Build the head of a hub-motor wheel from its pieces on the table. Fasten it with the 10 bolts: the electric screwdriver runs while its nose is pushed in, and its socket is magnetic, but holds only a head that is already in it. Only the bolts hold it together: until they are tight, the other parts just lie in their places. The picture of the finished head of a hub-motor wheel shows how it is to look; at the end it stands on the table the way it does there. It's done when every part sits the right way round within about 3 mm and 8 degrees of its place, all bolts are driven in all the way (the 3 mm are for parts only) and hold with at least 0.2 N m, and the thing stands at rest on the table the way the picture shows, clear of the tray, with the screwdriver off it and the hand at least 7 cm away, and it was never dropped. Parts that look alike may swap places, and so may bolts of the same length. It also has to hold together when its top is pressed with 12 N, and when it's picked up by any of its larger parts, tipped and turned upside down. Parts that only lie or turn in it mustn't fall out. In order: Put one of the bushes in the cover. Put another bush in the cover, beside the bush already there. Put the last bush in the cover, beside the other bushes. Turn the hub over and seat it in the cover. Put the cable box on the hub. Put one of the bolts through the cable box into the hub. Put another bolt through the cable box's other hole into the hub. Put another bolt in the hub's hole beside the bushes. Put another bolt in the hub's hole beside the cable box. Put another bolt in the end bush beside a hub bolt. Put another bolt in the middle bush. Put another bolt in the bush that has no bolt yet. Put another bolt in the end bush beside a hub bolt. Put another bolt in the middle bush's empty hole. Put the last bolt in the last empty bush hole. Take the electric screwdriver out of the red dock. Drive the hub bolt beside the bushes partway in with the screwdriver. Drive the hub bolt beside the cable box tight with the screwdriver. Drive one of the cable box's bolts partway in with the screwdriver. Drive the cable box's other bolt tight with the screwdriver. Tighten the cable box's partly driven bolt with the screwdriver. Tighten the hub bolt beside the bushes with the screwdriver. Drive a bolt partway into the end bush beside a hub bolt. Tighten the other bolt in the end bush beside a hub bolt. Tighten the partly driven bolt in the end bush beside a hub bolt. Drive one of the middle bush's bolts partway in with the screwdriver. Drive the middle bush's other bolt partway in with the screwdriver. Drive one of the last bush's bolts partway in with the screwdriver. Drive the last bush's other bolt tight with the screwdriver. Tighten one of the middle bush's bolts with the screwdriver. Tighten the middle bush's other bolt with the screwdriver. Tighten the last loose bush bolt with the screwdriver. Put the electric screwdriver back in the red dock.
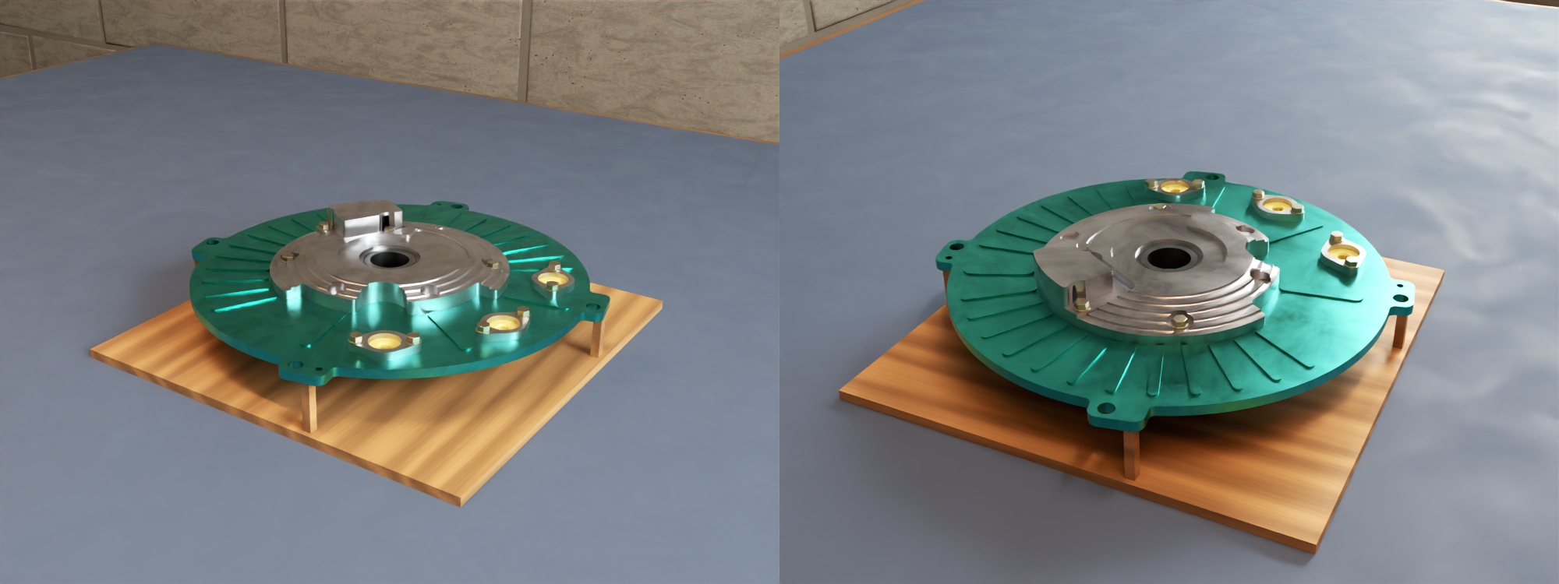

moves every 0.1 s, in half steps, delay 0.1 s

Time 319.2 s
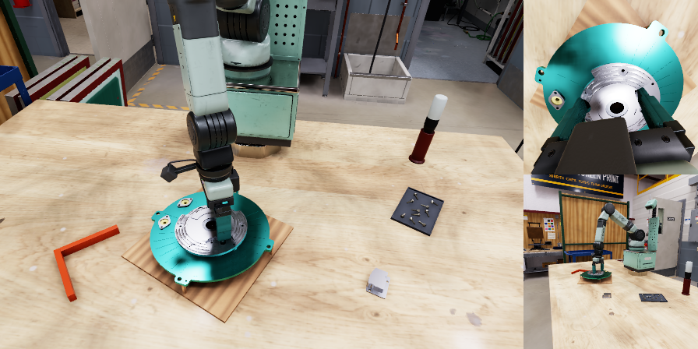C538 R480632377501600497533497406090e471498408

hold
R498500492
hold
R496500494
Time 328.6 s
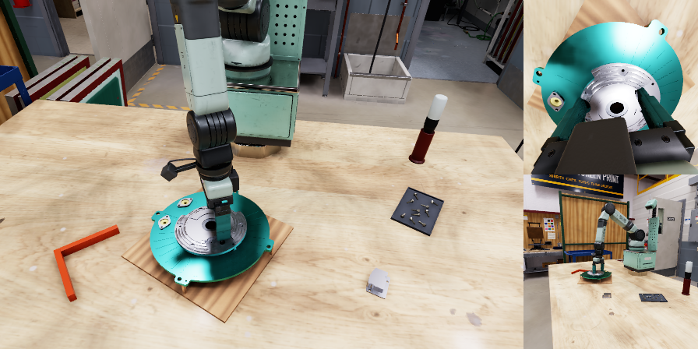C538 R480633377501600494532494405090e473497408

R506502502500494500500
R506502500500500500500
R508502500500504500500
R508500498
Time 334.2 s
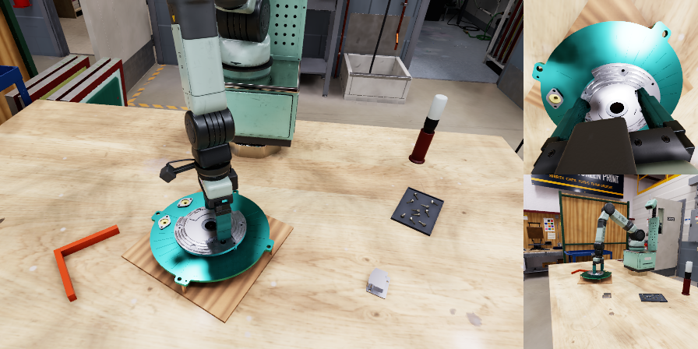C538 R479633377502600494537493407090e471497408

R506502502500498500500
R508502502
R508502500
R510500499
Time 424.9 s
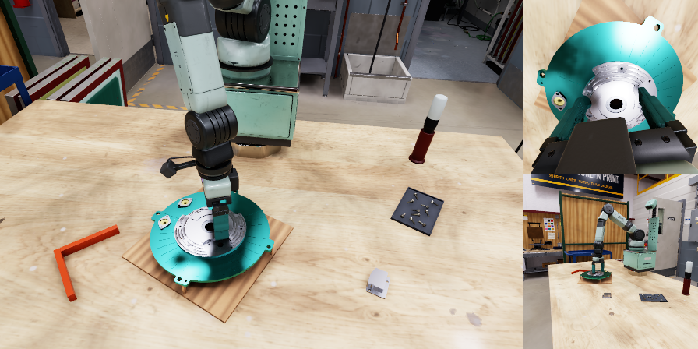C538 R480630377500600496526496403086e465498410

R565450478502514500500
R585462473502520500500
R598472470502524500500
R600478468502524500500
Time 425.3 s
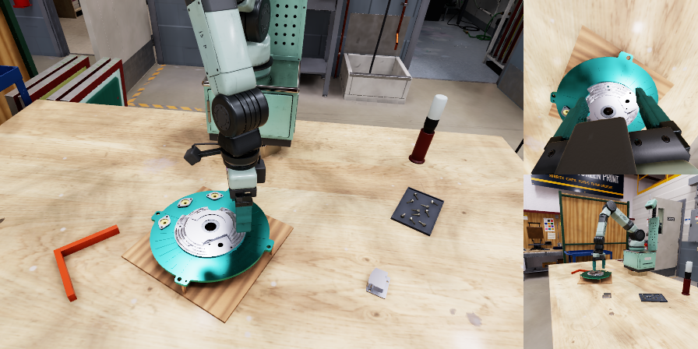C538 R495621372500600497514497401084e472493412

R602486466500524500500
R604494464500524500500
R600498466502524500500
R600500468502524500500
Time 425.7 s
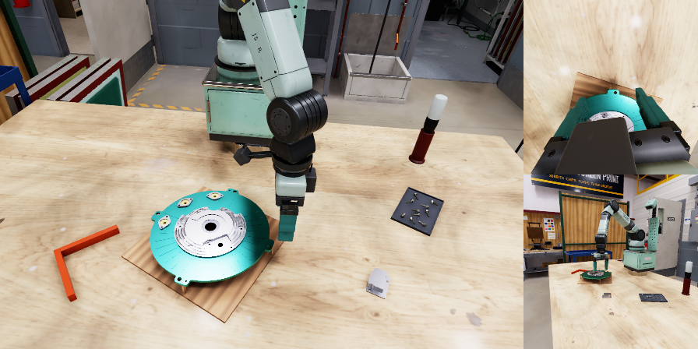C538 R517618364499600498495498400084e486495408

R602504470500524498500
R603506472500524498500
R602514470500526500500
R592526468500524500500
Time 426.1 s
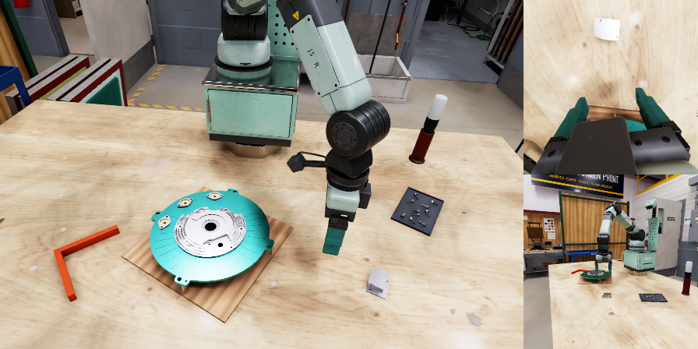C538 R540619357499600499477499403084e501502404

R586534469500520498500
R576538471500518498500
R563540478500514500500
R549540483500512500500
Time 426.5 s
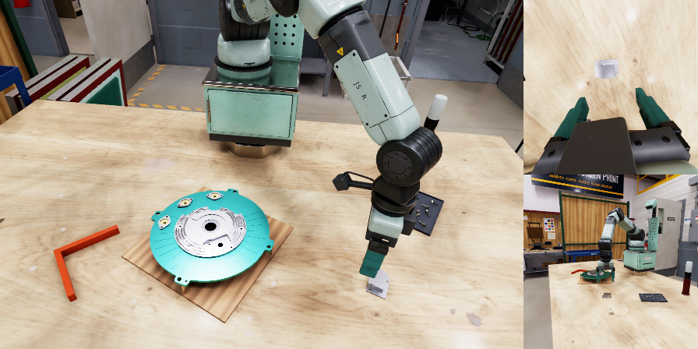C538 R558626351499600500462500408084e515516400

R533538488500508500500
R520536493500504498500
R508530498
R502520498
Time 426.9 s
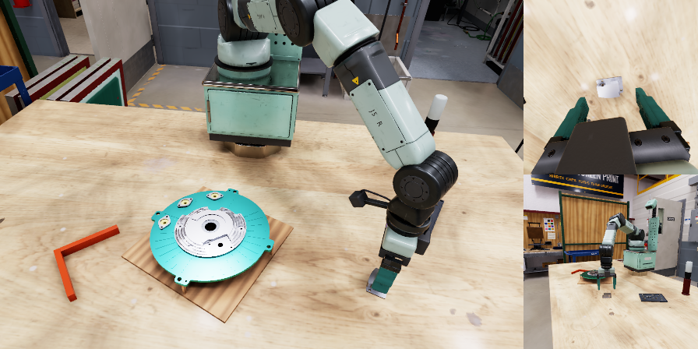C538 R564635348499600501457500410084e522526398

R500510498
hold
hold
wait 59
R500502500500502500475
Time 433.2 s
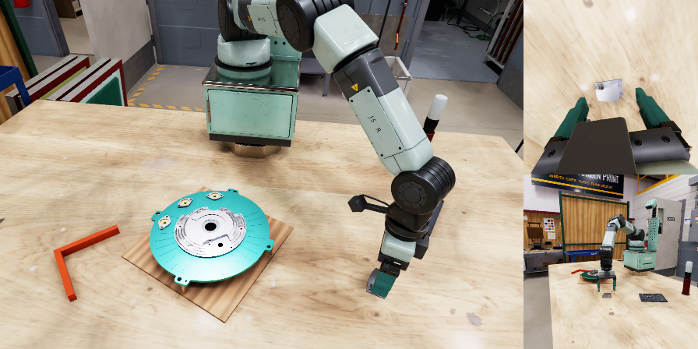C538 R564637348500600500457500410084e522529398

R500504502
R502508502
R502510502500502500500
R500510504
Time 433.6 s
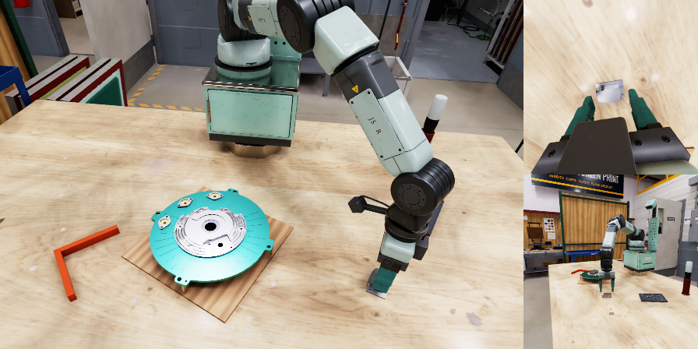C538 R564638348500600500456500410059e522529398

R500510504500502500500
R502510504500502500500
R502510502500502500500
R500510502500502500500
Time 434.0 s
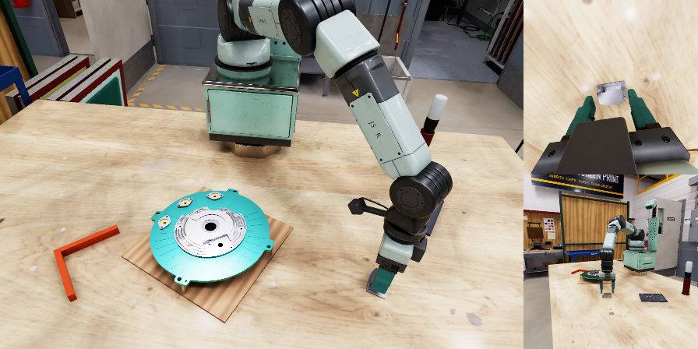C538 R565640349500600500455500411059e523530398

R500510500500502500500
R500510500
R500510500
R500512500
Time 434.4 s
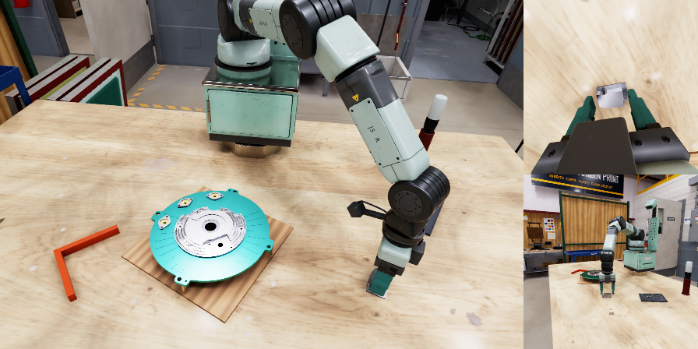C538 R565642349499600501454500411059e524532397

R502510500
R502508500
hold
hold
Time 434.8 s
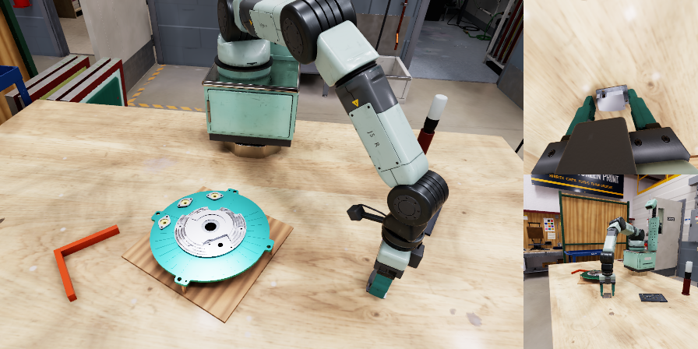C538 R565644349499600501454500411059e524534397

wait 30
R500500500500500500460
R500500500500500500460
R500500500500500500460
R500500500500500500460
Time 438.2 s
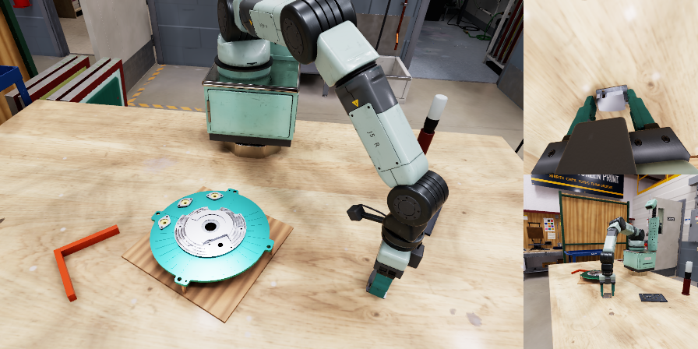C538 R565644349499600501454500411049e524534397

R500500500500500500490
R500500500500500500490
R500500500500500500490
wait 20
R500496500
R500484500
R498468500500504500500
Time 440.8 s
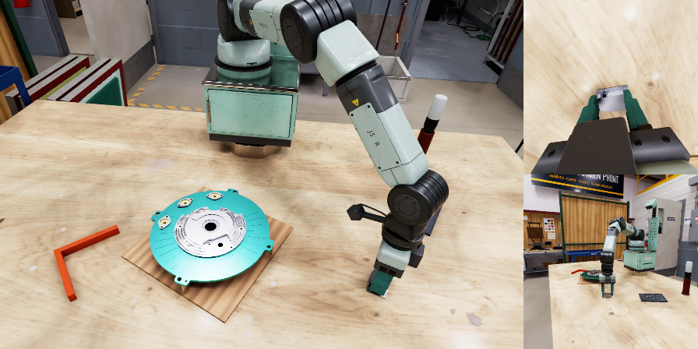C538 R565643349499600501454500411044e524533397

R488446503500514500500
R478432503500528500500
R468430502500542500500
R460434504502550500500
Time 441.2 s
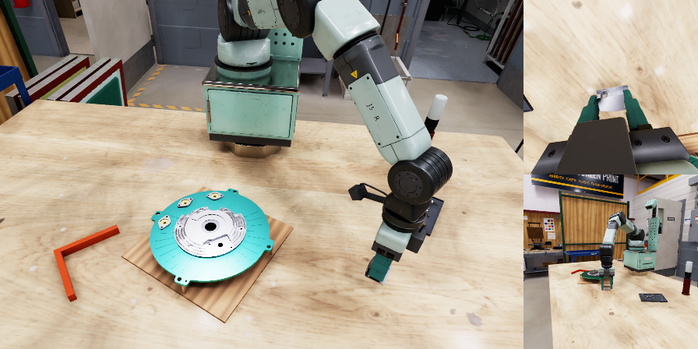C538 R562631350500600500441500420044e522524399

R458440505502552500500
R458442505500552502500
R456442505500554502500
R456446505500554500500
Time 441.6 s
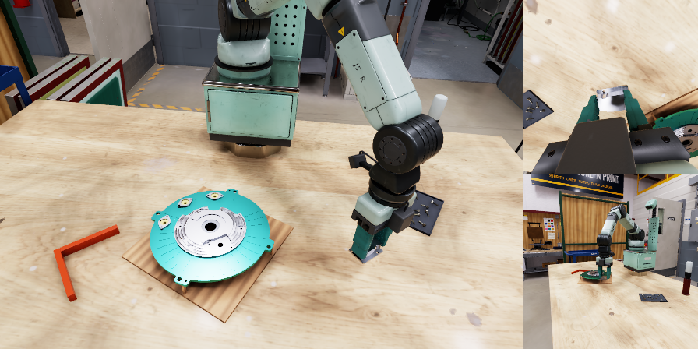C538 R553618351499600500414499449044e518510403

R456456505502554500500e475460518
R456462505502554500500
R456472505500554500500
R456480505500554500500
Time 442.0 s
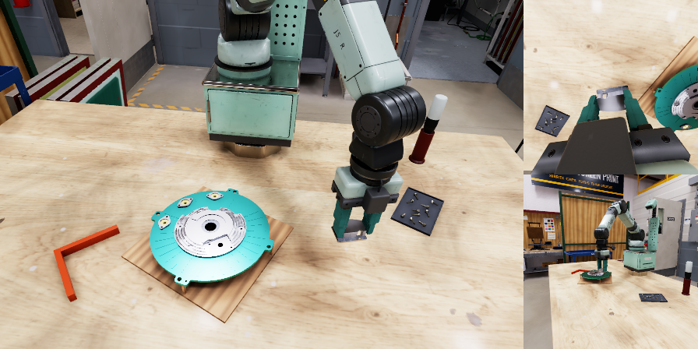C538 R543608352500600501401500488044e513500408

R456488505500554500500
R458494506500552500500
R460498506500552500500
R460498504500554502500
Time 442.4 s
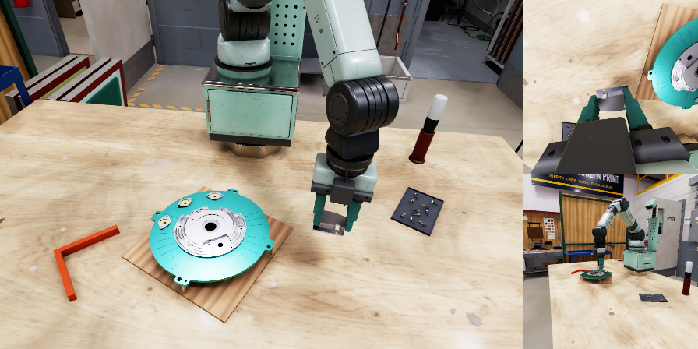C538 R534606353500600501404500528044e511495411

R458498505502554502500
R460498504500552500500
R458498505500552500500
R458498505500552500500
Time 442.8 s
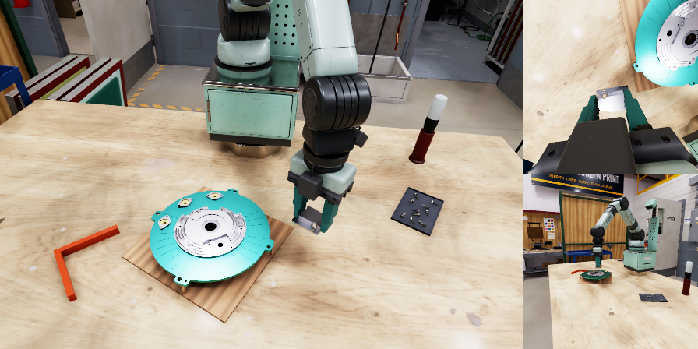C538 R525606354500600501424499564044e510493413

R458500505500552500500
R458500503500552500500
R456500505500554500500
R458500505500554500500
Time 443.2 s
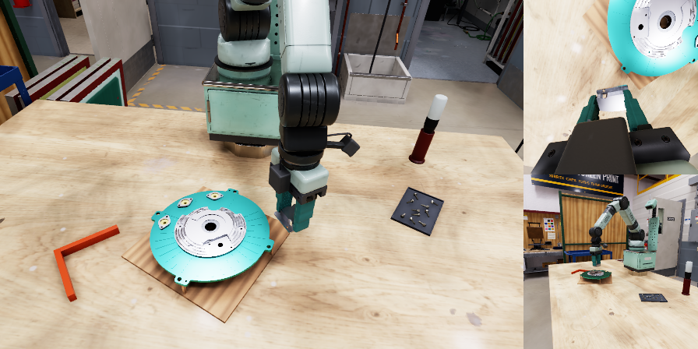C538 R516606355500600501455499589044e509491414

R458500505500554500500
R456502505500554500500
R458506505500554500500
R458512506500552502500
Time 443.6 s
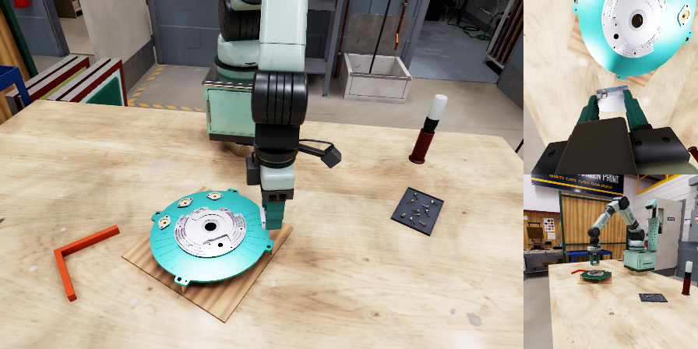C538 R507606356500600501495499600044e508490414

R456516505500554502500
R458520505500554500500
R458526505500552500500
R456532505500552500500
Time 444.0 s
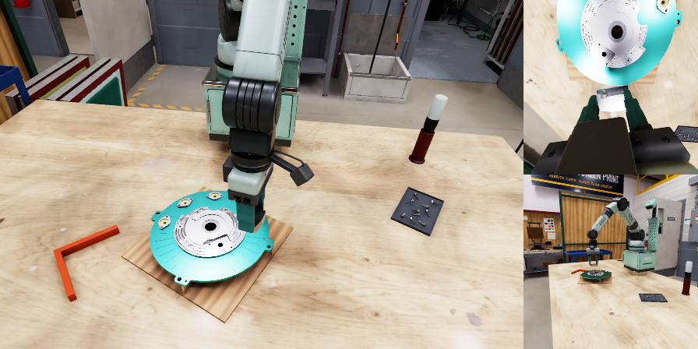C538 R497610357500600501535499594044e507491413

R454534505500554500500
R458534505498552500500
R464532504498548500500
R470530504500542500500
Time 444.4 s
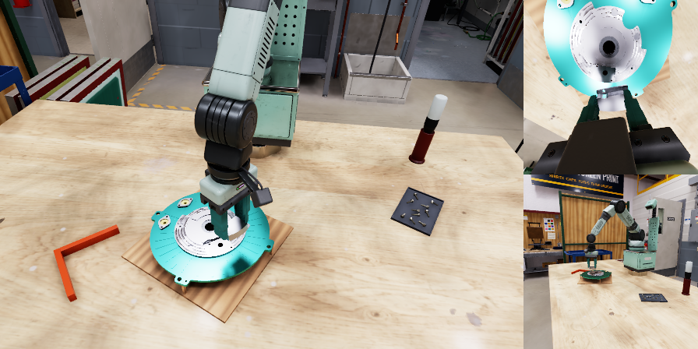C538 R488618359500600500569499573044e506496409

R472528504500536500500
R476528503500530500500
R480528503500524500500
R488528503500516500500
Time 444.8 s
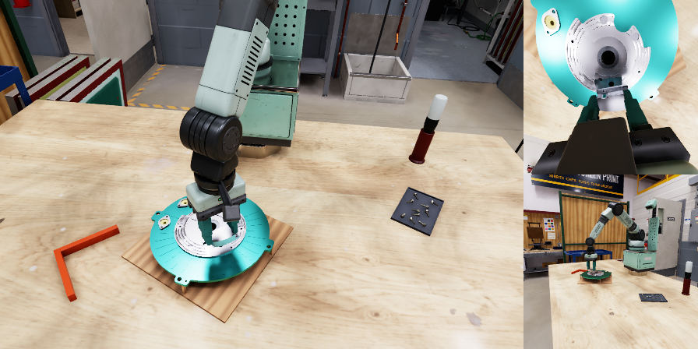C538 R482624359501600501585499552044e504500405

R494524502
R498516500
R500508500
hold
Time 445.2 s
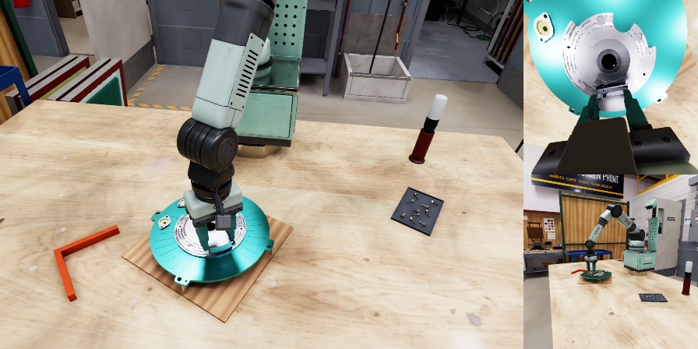C538 R481628360501600501588499548044e503504403

hold
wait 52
R498502500500502502500
R498504498
R498506498
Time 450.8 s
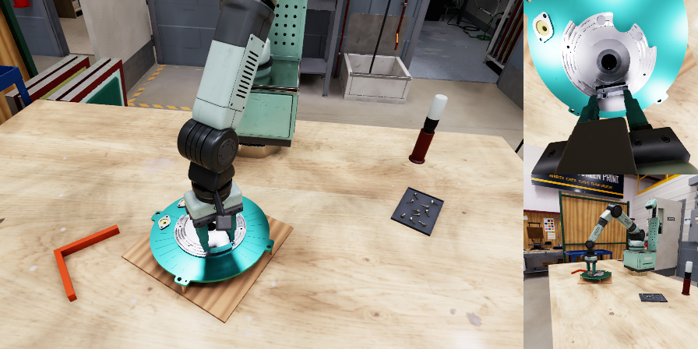C538 R481629360500600501588500548044e504504403

R498508498498500500500
R498508500
R500506502
R500506500
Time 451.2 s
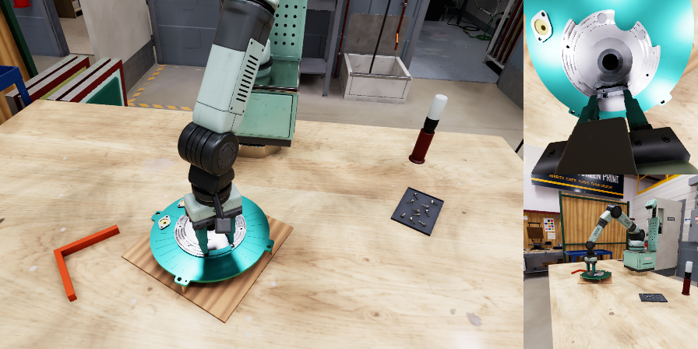C538 R481630359500600500588501547044e503505402

R500506500
R500504500
R500504500
R500504500
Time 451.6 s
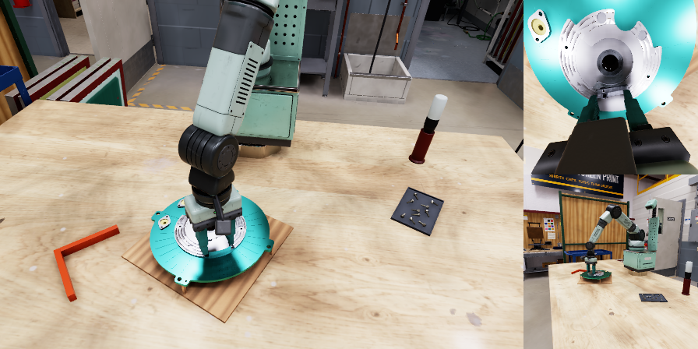C538 R481631359500600500588500547044e503506402

R500504500
R500500500
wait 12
R498500502
hold
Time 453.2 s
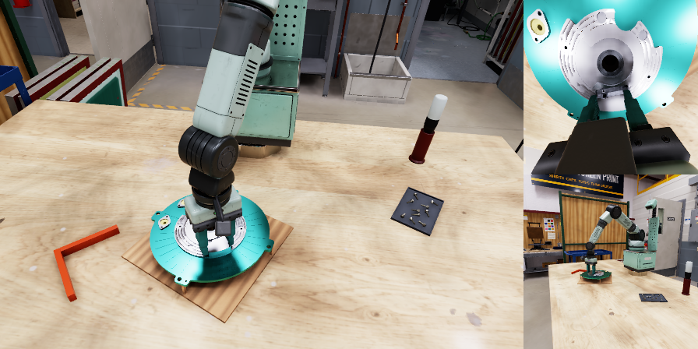C538 R481632359500600500588501547044e503506402

R498500504
R498500504
R498500504
hold
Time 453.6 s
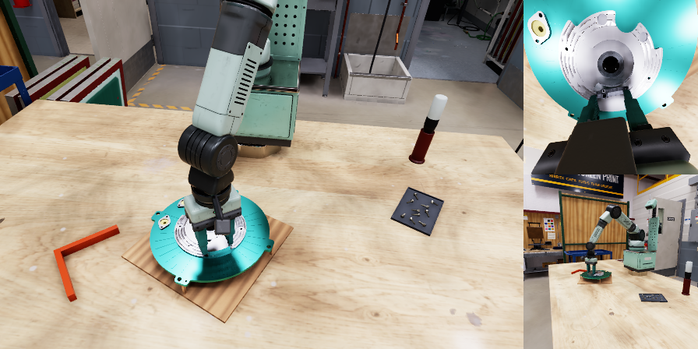C538 R480632360500600499588501547044e502506402

R500500500500500500500
hold
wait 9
R500500500502502500515
R500500500502502500512
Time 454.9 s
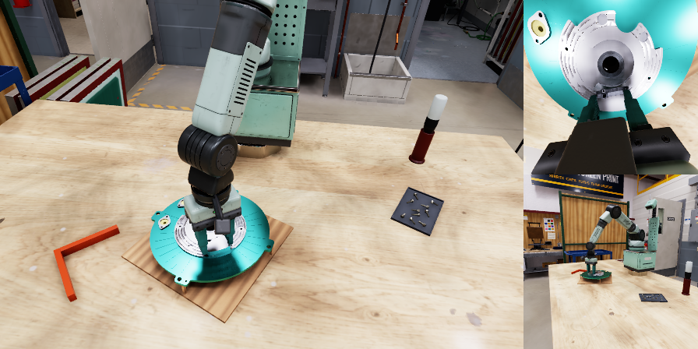C538 R480632360500600499588501547044e502505402

hold
hold
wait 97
R500492500
R498480500
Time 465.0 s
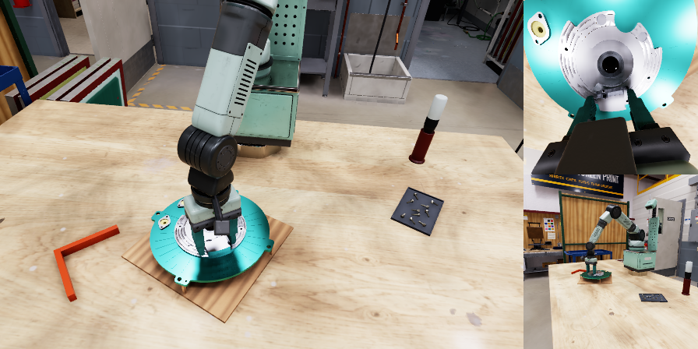C538 R480632360500600500588500547056e503506402

R512470503500490500538
R537466512500476500500
R557472521500462500500
R570486524500452500500
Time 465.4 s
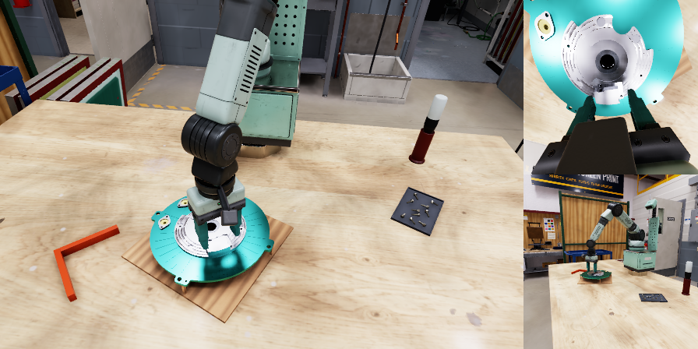C538 R484626361500600500584500554065e505501405

R578496523500448500500
R580500525502446500500
R580502525500446500500
R578502525500448500500
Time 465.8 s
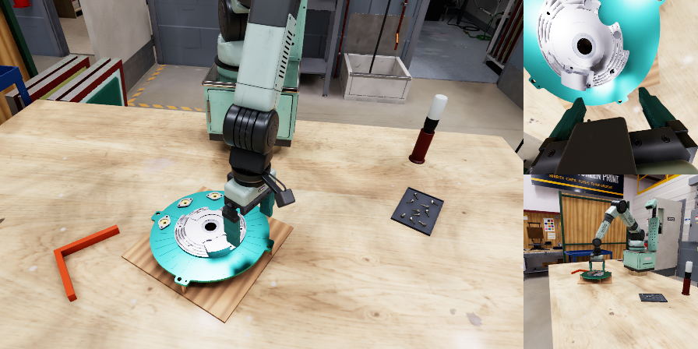C538 R500624366500600500558500582094e511497410

R580500527500446500500
R580500527500446500500
R580498525500446500500
R582498527502446500500
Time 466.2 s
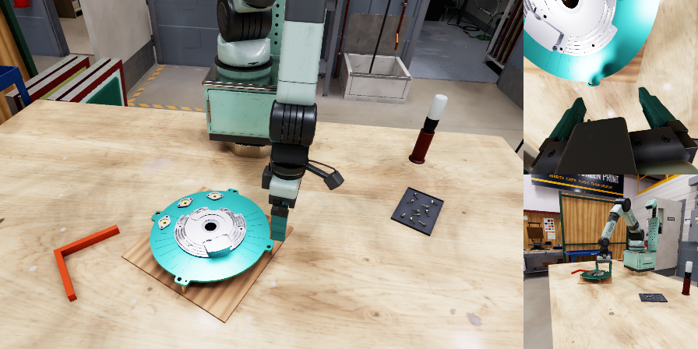C538 R517624372500600500521500598094e518495414

R582498527502446500500
R580498525500448500500
R578498525500448500500
R578498525500448500500
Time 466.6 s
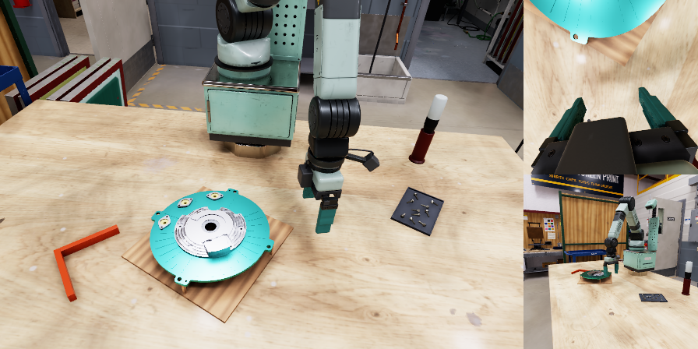C538 R535624377500600500480500598094e526494418

R580498525500448500500
R582498525500446500500
R580500525500446500500
R574500526500448500500
